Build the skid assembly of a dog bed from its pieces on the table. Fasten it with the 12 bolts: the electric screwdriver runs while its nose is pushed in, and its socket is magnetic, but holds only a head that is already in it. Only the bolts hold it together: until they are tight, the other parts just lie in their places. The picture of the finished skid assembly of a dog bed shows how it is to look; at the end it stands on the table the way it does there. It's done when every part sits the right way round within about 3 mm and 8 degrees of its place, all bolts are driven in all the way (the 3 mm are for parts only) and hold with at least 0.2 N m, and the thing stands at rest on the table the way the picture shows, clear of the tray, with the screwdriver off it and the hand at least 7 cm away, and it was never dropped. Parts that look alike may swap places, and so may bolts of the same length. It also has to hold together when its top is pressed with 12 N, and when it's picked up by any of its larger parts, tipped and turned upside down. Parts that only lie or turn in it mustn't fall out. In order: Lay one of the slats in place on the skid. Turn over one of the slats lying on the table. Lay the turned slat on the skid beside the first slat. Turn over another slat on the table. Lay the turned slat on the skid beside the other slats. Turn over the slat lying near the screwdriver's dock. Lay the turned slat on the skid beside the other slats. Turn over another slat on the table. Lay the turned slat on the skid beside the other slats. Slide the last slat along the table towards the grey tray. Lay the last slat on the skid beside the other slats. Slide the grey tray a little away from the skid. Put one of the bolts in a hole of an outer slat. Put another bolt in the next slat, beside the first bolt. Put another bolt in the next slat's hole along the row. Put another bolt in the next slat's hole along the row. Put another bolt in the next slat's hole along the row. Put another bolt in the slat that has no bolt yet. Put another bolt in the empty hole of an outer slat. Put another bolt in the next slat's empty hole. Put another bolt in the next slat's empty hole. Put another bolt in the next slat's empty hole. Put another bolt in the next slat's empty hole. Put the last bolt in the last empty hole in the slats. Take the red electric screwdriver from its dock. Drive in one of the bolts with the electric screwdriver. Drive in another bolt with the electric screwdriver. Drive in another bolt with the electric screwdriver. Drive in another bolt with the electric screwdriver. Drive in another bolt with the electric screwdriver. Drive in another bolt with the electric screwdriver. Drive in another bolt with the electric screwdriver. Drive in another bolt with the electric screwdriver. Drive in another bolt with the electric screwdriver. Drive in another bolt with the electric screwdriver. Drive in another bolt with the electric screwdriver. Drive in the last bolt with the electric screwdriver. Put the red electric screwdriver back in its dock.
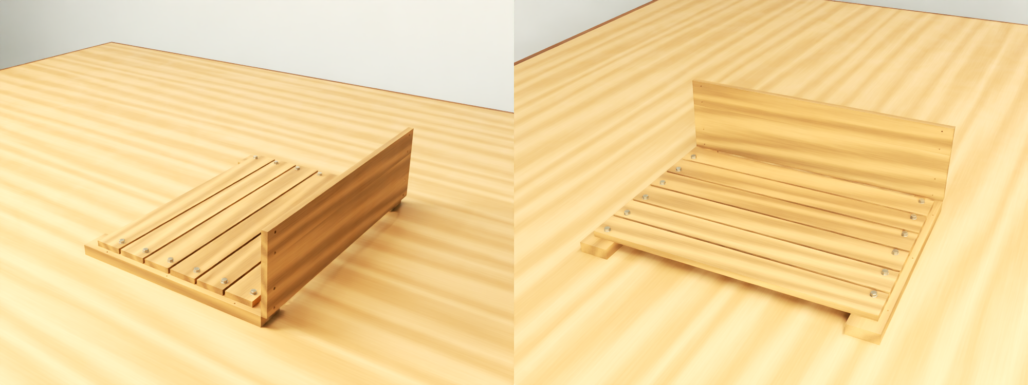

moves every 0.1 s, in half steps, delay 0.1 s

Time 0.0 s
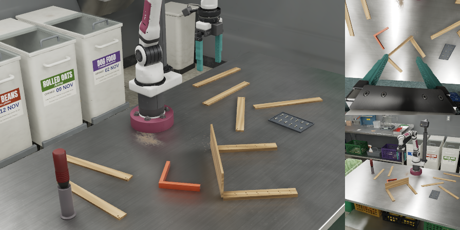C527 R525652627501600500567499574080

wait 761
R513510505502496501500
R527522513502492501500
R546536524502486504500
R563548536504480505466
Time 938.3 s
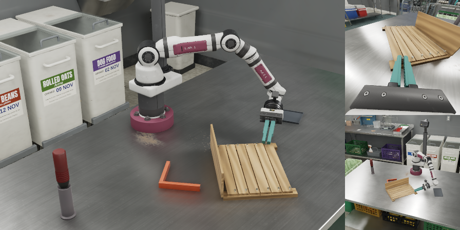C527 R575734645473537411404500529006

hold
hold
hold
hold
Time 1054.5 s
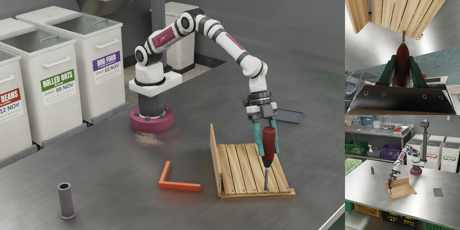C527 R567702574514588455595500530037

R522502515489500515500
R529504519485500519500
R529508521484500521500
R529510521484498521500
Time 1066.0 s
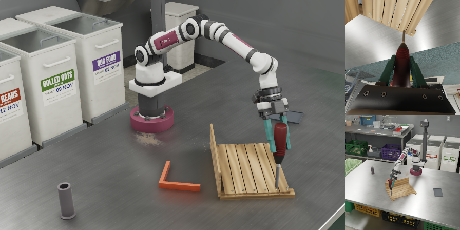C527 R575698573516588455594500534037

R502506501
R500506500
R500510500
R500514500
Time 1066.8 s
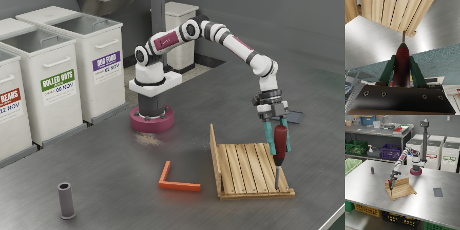C527 R575701574516588456594500534037

R501508498
hold
hold
R499508497
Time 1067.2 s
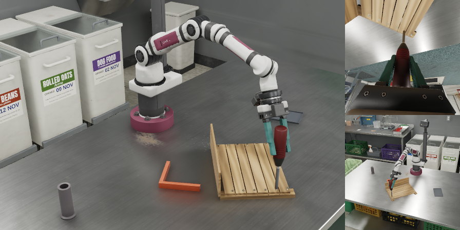C527 R575701574516588456594500534037

hold
hold
R500508500
hold
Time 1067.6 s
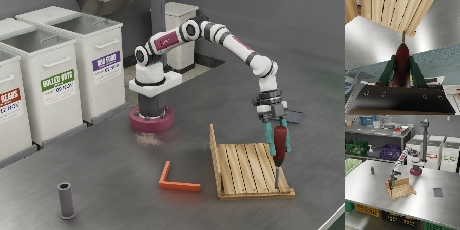C527 R575701574516588456594500534037

hold
R501508498
hold
hold
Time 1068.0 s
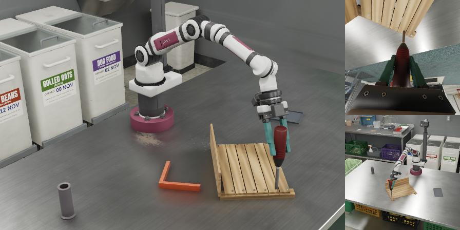C527 R575701574516588456594500534037

hold
R499508497
hold
hold
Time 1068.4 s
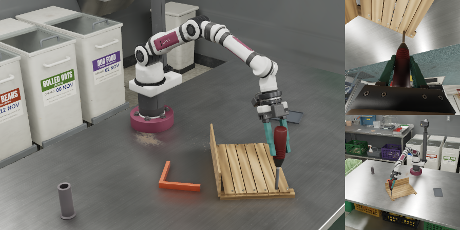C527 R575701574516588456594500534037

R500508500
hold
R501508498
hold
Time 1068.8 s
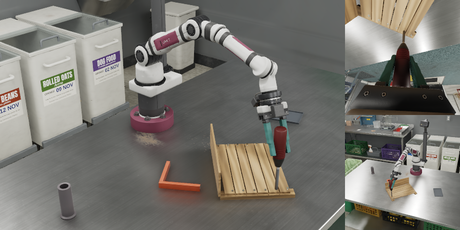C527 R575701574516588456594500534037

hold
hold
hold
R501508498
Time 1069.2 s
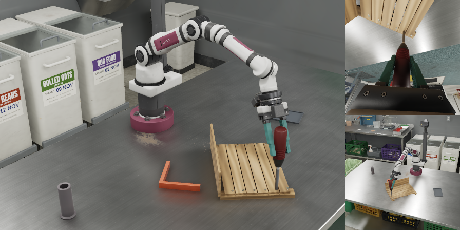C527 R575702574516588456594500534037

hold
hold
R498508499
hold
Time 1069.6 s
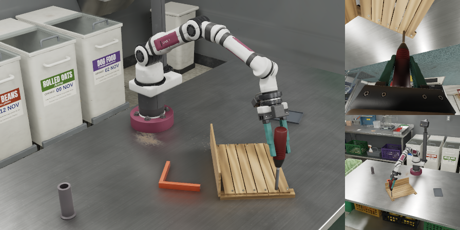C527 R575702574516588456594500534037

hold
R501506498500500500500
hold
hold
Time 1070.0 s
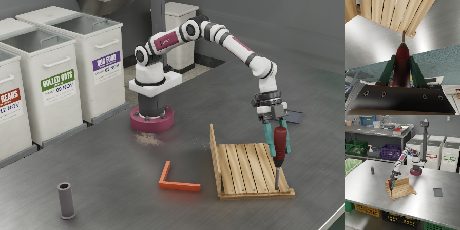C527 R575702574516588456594500534037

hold
hold
hold
hold
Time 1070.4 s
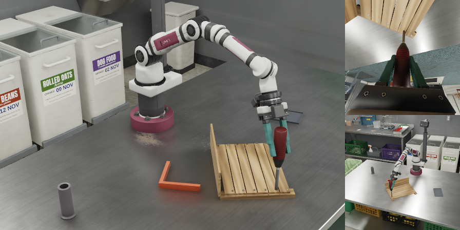C527 R575702574516588456594500534037

hold
hold
hold
hold
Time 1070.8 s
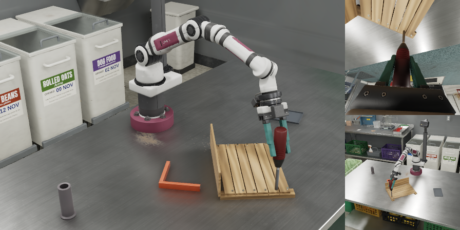C527 R575702574516588456594500534037

hold
hold
hold
hold
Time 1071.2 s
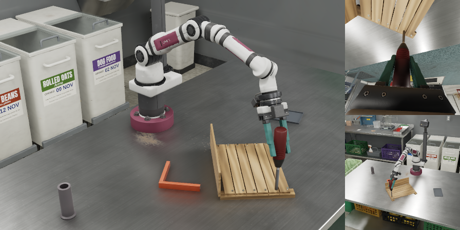C527 R575702574516588456594500534037

hold
hold
hold
hold
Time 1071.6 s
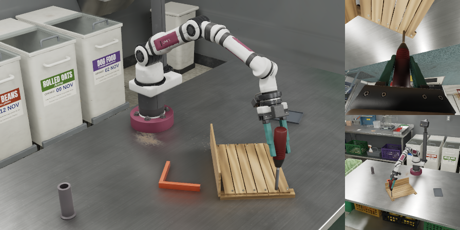C527 R575702574516588456594500534037

R500506500
R500502500
R505502503496500502500
R511502509493500508500
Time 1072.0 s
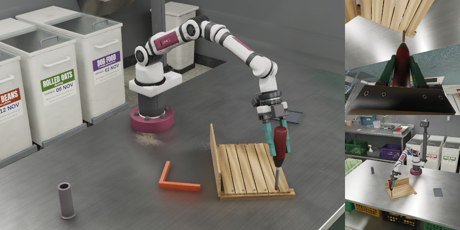C527 R575701574516588456594500534037

R520502514489500512500
R526504519486500517500
R529508521484498521500
R530510524482498520500
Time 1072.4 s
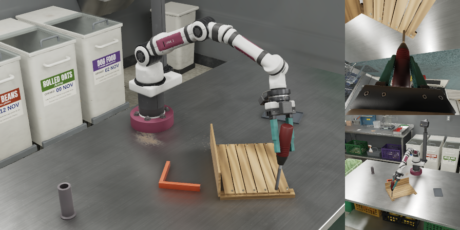C527 R579701577505585447593515533036

R528510523483498518500
R528510520485498519500
R522510517487500515500
R518508513490500510500
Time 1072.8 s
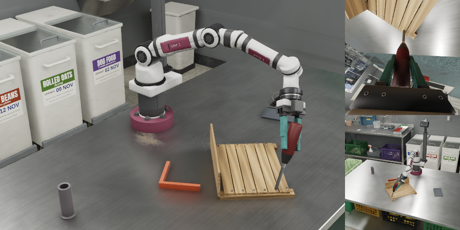C527 R584702581493577437589532531037

R512500507
R507490504
R501482498504498493500
R497476494509498489500
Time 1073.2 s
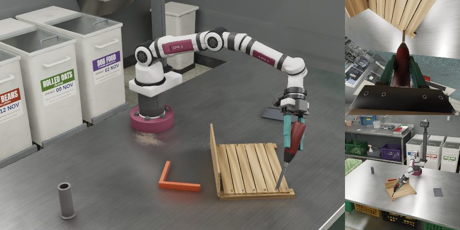C527 R586702583490574434588538529036

R494474487514498483500
R493474480519498479500
R494478474520496477500
R495484472521496475500
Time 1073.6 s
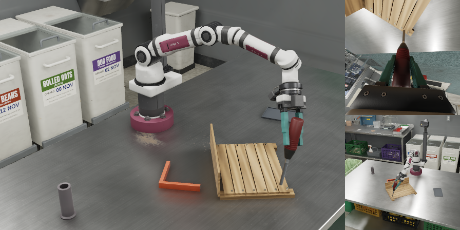C527 R585698580501582443591522534037

R496494475520498477500
R496496479515498481500
R494498485511498485500
R494498490508498491500
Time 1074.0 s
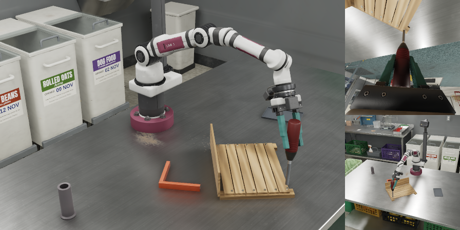C527 R584696575515587454593503537036

hold
hold
hold
hold
hold
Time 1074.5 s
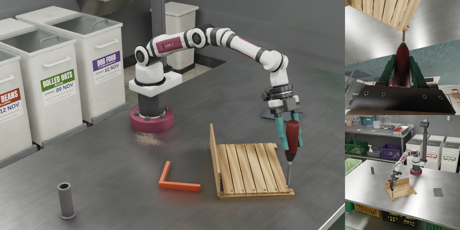C527 R584697574518588456592500538037

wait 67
R498500499
R498502499
R498502499
R498504499
R498504499
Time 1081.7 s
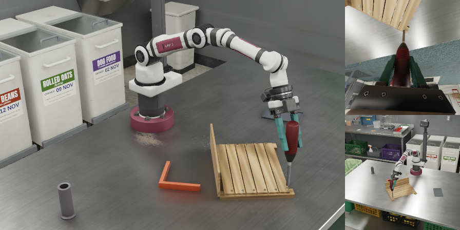C527 R583697574518588456592500538037

R500506500
R500506500
R500506500
R500506500
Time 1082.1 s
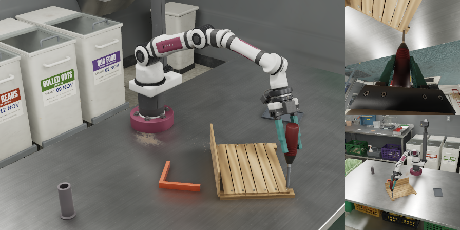C527 R583699573518588456593500538037

R500506500
R499510502
R500512500
R500512500500500500500
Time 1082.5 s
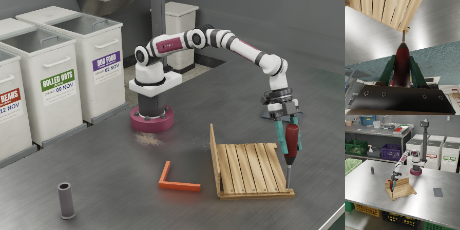C527 R583700574518588456592500538037

R500512500
R500510500
hold
hold
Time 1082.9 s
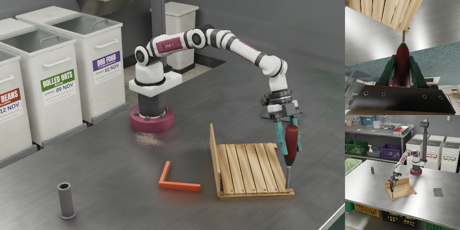C527 R583701574518588456592500538037

hold
hold
hold
R501510498
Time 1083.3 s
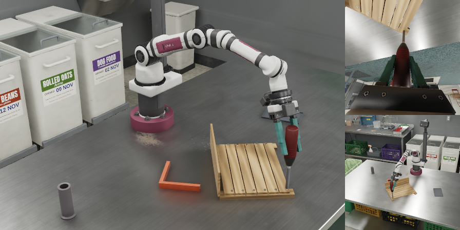C527 R583701574518588456592500538037

hold
hold
hold
hold
